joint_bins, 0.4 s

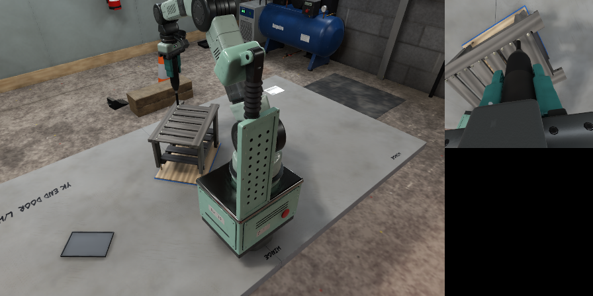R joints 8 34 4 75 -3 72 -24, 548 -86 1133, -1 0 -100, 34 -94 0, 37. Camera -491 473 1644, 63 -48 -61, -62 -79 -2

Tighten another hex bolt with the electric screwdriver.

129 129 128 130 128 125 128 74
